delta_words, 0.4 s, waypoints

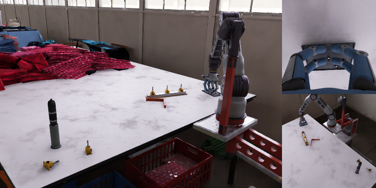R 541 620 1872, -3 100 -1, -37 0 93, 11, tips 18 -14 130, 18 14 131, -18 14 131, -18 -14 131. Base. Camera 635, 1 33 94, 100 -2 0

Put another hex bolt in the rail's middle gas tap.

R right 1 down 9 near 1 open 1t500500500i500500500m500500500r500500500 B500500500
